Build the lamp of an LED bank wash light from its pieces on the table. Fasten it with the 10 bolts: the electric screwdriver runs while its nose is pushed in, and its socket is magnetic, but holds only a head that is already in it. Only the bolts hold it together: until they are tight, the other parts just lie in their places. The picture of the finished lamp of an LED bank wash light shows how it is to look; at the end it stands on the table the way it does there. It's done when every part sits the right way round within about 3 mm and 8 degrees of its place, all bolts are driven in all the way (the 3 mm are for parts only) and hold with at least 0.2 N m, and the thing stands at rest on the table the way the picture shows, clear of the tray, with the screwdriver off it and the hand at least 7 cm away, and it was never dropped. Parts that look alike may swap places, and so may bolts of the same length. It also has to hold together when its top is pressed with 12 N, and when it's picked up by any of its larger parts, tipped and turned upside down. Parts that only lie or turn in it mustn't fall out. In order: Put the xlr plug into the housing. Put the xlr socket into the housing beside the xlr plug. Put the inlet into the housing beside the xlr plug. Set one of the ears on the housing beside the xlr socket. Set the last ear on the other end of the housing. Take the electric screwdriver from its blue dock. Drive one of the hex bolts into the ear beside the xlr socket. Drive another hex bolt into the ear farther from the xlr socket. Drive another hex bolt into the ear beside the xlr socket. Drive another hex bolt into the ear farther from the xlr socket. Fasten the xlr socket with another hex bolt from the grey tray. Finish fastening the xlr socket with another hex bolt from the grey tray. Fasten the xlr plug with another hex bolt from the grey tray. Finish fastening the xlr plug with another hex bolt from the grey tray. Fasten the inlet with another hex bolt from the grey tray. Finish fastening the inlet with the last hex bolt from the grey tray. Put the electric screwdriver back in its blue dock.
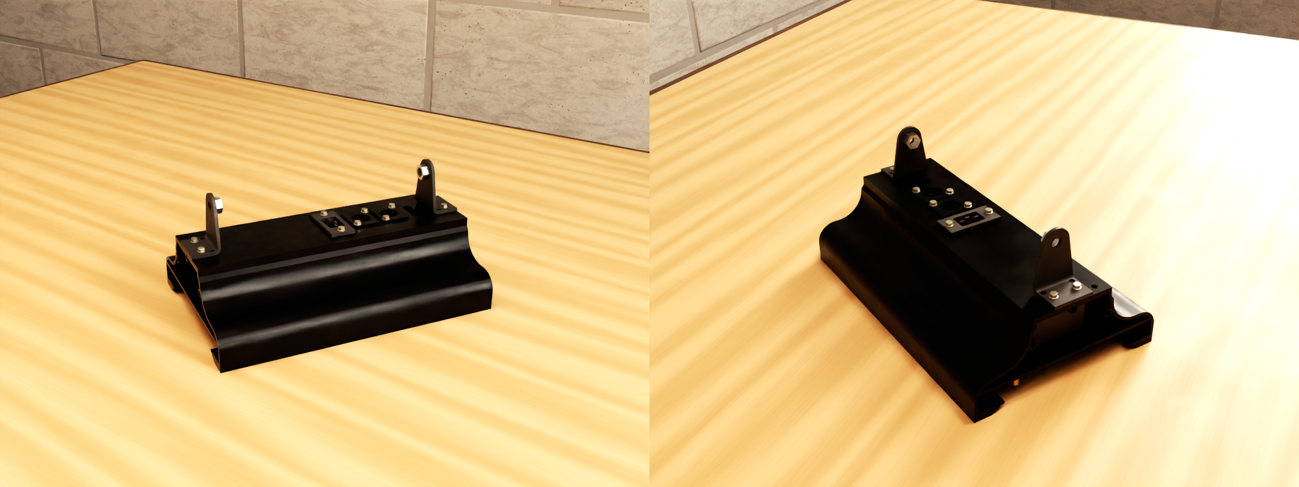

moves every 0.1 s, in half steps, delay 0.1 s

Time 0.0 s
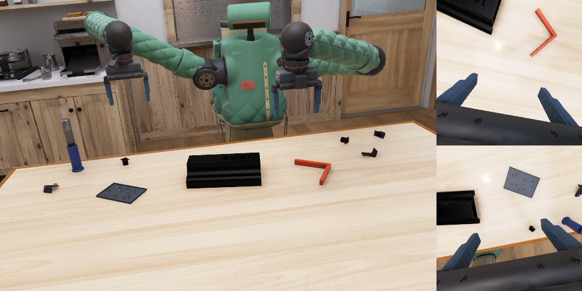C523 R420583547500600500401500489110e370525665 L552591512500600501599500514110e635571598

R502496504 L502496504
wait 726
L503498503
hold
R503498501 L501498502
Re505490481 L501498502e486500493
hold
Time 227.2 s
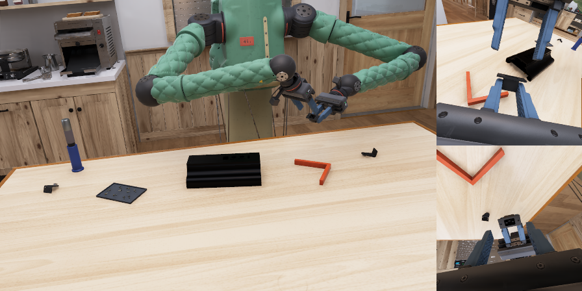C523 R573608566548580536441500580060e430582590 L577617570427539444439498579025e716591682

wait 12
R502502504
R506512508500498500500
R512522512
R515530515
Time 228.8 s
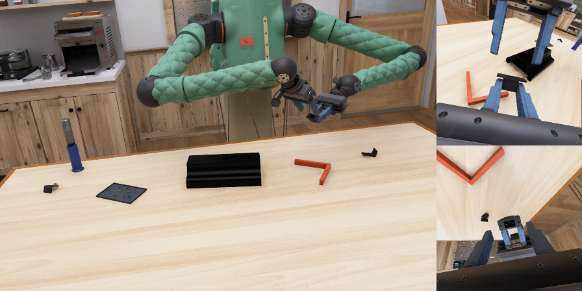C523 R574610567548580536440500580060e430583590 L577617570427539444439498579025e716591682

R515530515
R510522513
R506510508
L496498502
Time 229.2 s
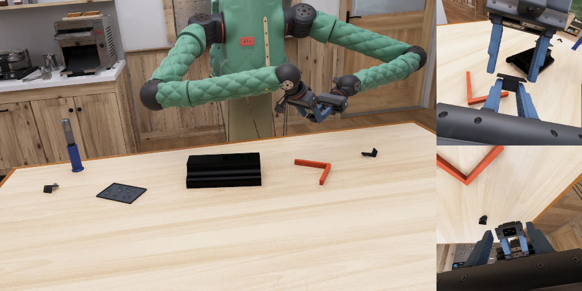C523 R577616569548580536440499580060e433587590 L577617570427539444439498579025e716591682

R499498503
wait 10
R499498503500500500460
R499498503500500500460
R496496502500500500460
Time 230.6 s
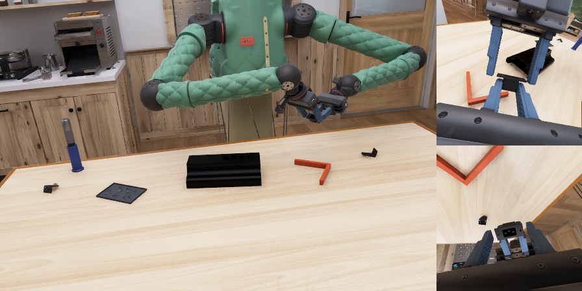C523 R577616570548580536440499580060e433587590 L577617570427539444439498579025e716591682

R496496502500500500490
R498496501500500500490
R498496501500500500490
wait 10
L497498503500500500521
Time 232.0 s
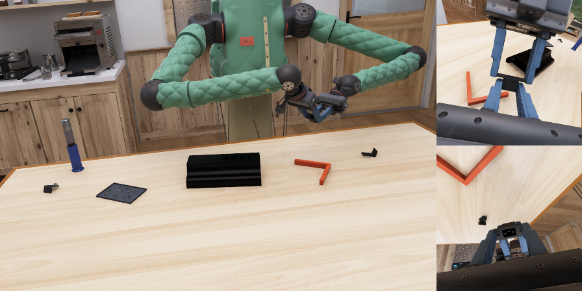C523 R577616570548580537440499580048e433587590 L577617570427539444439498579025e716591682

hold
hold
R497498503
L499496503
L505492507
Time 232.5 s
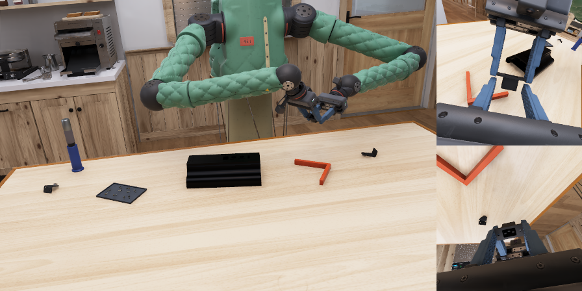C523 R577616570548580537440499580048e433587590 L577617570426539444439498579046e716591682

L511488511
L521484519
L529480527e522462521
L536482528502498499500
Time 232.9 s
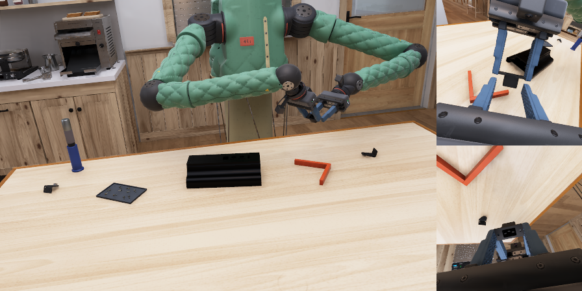C523 R577616570548580537440499580048e433587590 L580615572427539444439498579046e718588685

R498496501 L541488524508496499500
R493490499 L550504516518492497500
R485488495497496499500 L561520505528486495500
R467490490488484497500e487488501 L565532499534480494500
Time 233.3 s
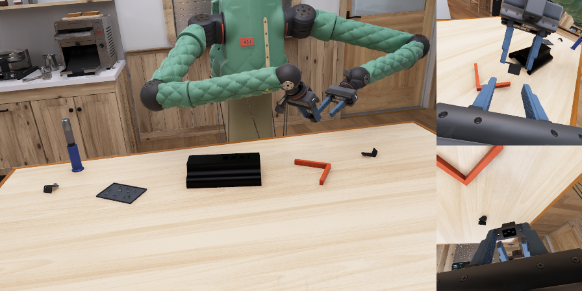C523 R577616570548580537440499580048e433587590 L590614576429543444436493576046e723579693

R451494486480472493500 L568538495538478493500
R435502486473460492500 L569540495537476491500
R429510487467452490500 L571538494535474491471e502488499
R428512485466448491500 L569538495534472492500
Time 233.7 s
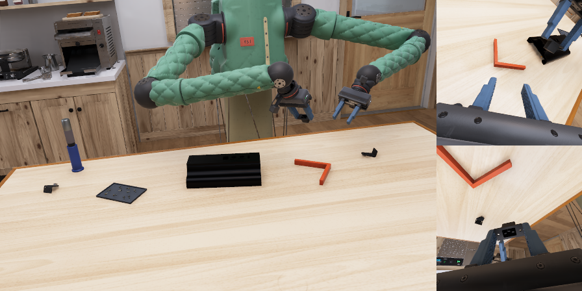C523 R567615566544583534425513565048e426585592 L606623575441561448424477561046e725575696

R426512484464444491500 L570540492535468490500
R428512483467444494500 L567538493532468489500
R427510481469444494500 L568536495530468489500
R426512484469442494500 L569536495529468488500
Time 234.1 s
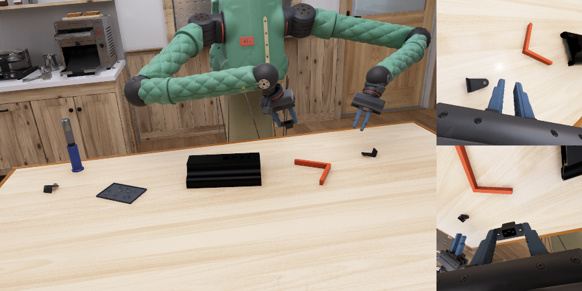C523 R552618562537588528408531524048e416583596 L622633573456577454411470535017e726573697

R423514483470440495500e461488516 L569536493528468488500
R424512484472440496500 L552534493521472489500e493506473
R426512484472440496500 L537532495516478491500
R423512483473440498500 L519522494510486493500
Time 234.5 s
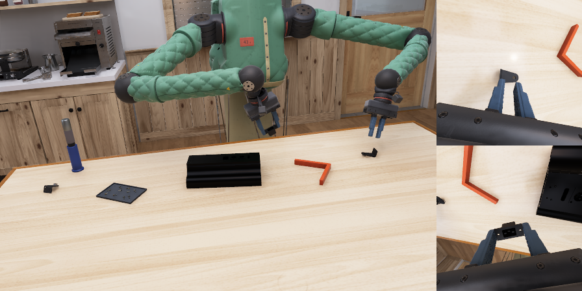C523 R536621558529593523410535475048e406581601 L637642571472588463404473507017e725573695

R424512484476440499500 L506516498
R424510484477438501500
R427510485477438501500
R428510485479438502500e470484517
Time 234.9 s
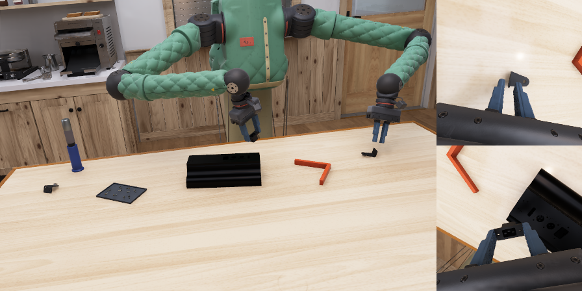C523 R520624554521596517433527431048e397578606 L640646570477591465403475500017e725574693

R426510484482436503500
R426510484484440503500
R429514487484444504500
R447520492488456503500
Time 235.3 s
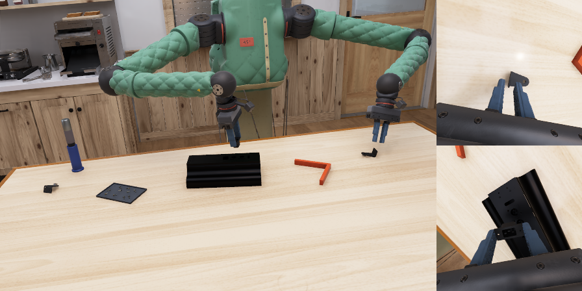C523 R505627550513599511471514405048e389575612 L640646570477591465403475500017e725574693

R467524494493472503500
R484522498496486502500 L498498501
R496514500
hold
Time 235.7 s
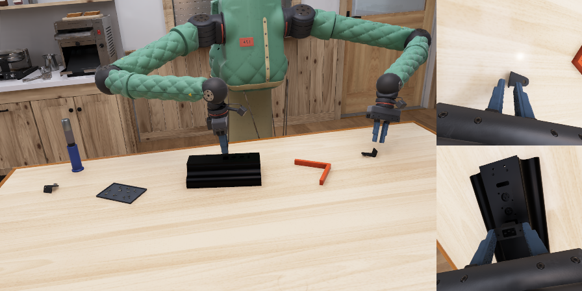C523 R497632549509599508495508400048e385575615 L640646570477591465403475500017e725575693

hold
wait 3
R498498501
hold
hold
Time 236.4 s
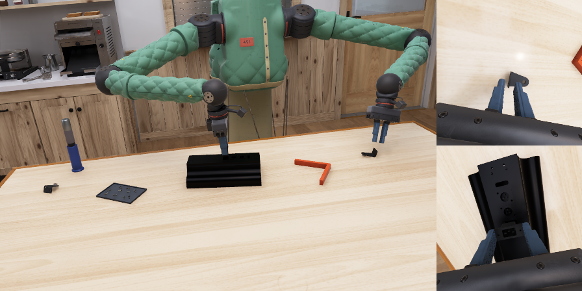C523 R497633549509599507494508400048e385575615 L640646570477591465403475500017e725575693

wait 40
R499500503
R498502501
R498506501
R498506501
R498506501
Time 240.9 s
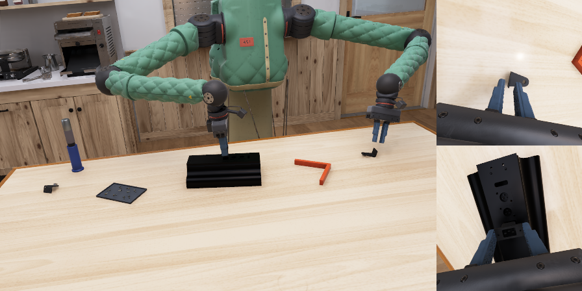C523 R497634549509599508494508400048e385576615 L640646570477591465403475500017e725575693

R498506501
R498506501
R498504501e508500494
R499504503
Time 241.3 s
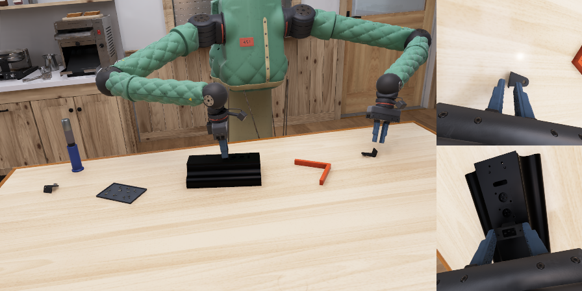C523 R497636549509599508494508400048e386577615 L640646570477591465403475500017e725575693

R499498503
hold
hold
hold
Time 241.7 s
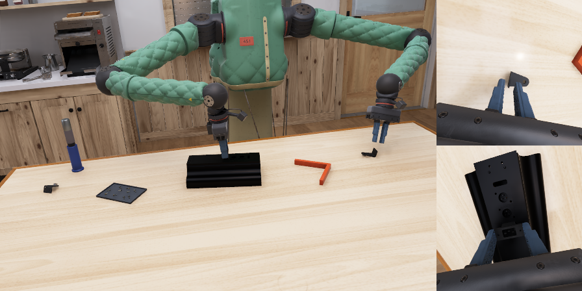C523 R497636549509599508494508400048e386576615 L640646570477591465403475500017e724574693

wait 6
R498498501
R498498501498500501500
R497500499
R497500499497500499500
R495500498
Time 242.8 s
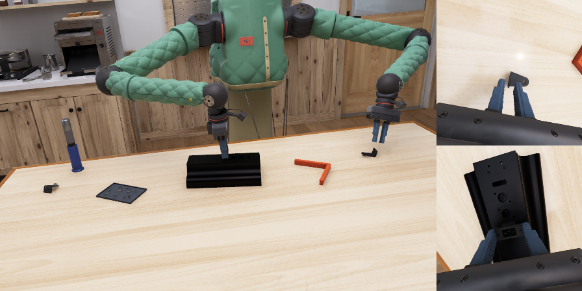C523 R497636548509599507494507400048e386576615 L640646570477591465403475500017e724574693

hold
R495500498
R495498498497500503500
R497500499496500506500
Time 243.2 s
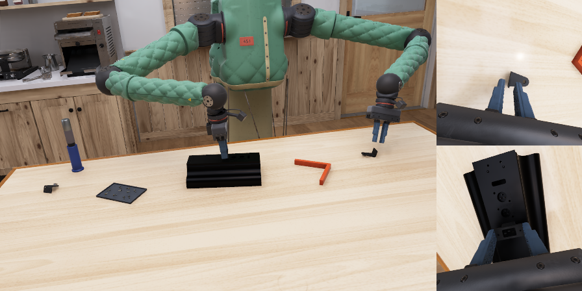C523 R497636548509599507495507400048e385576615 L640646570477591465403475500017e724574693

R497500499494500507500
R498500501492500508500
R500498500491500510500
R501498502491500510500
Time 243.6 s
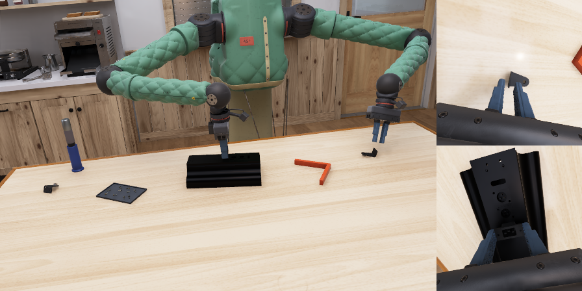C523 R497637548503600503494503400048e386575614 L640646570477591465403475500017e724574693

hold
hold
hold
hold
Re515568509
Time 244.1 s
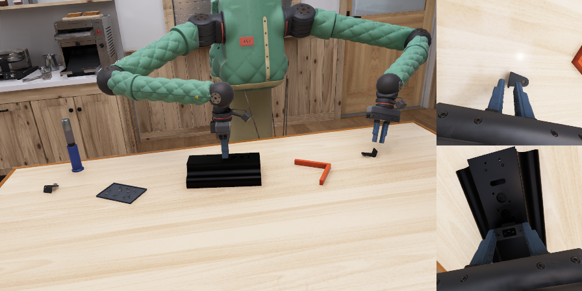C523 R497637548500600500494500400048e387575613 L640646570477591465403475500017e724574693

hold
hold
hold
R498500501498500501500
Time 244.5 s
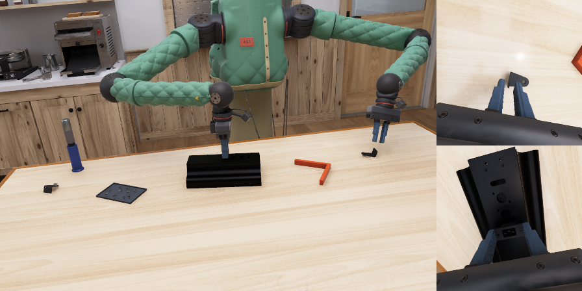C523 R497637548500600500494500400048e388583615 L640646570477591465403475500017e725574693

R498504501
R498510501
R498512501
R498512501
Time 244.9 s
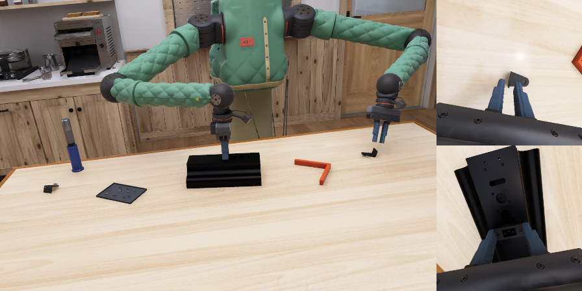C523 R497639548499600500494500400048e388584615 L640646570477591465403475500017e724574693

R498508501
R498504501
R498504501
hold
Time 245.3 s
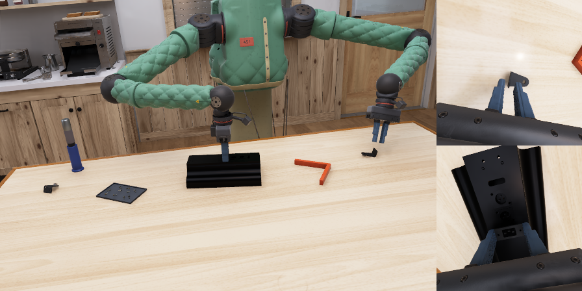C523 R497640548500600500494500400048e389585615 L640646570477591465403475500017e724575693

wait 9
R499498503
R499496503
hold
hold
hold
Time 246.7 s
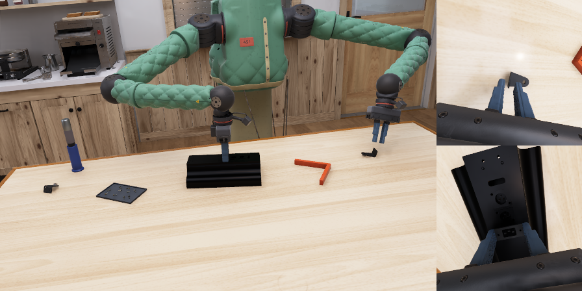C523 R497640548499600500494500400048e389585615 L640646570477591465403475500017e724575693

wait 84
L496504500
L490516498
L487528495
L484534494
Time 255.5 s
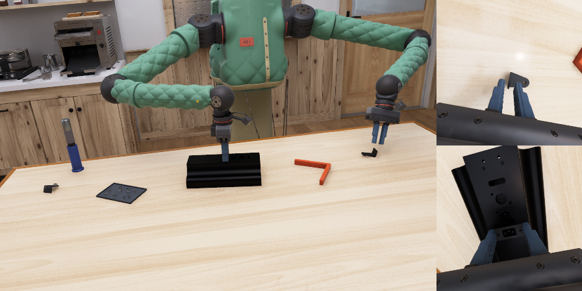C523 R497640548499600499494499400048e388585615 L639648569477591465403475500017e724576692

L486528493
L491520495
L495512498
L497502499
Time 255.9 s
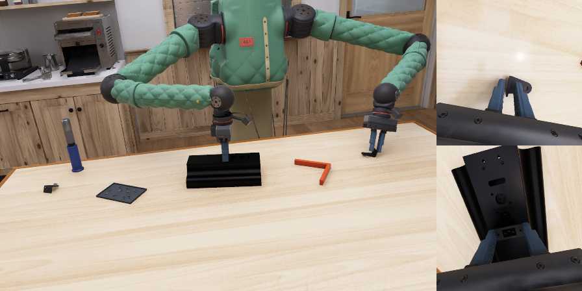C523 R497640548499600500494500400048e389584615 L637655568477591465403475500017e722579689

hold
hold
hold
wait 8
R499498503500500500514 L499496503500500500483
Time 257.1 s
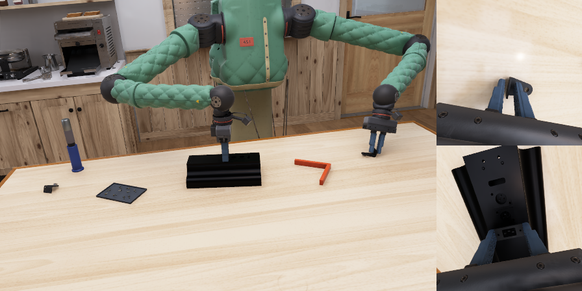C523 R497640548499600500494500400048e388585615 L636656567477591465403475500017e722580689

R499498503500500500508
hold
hold
hold
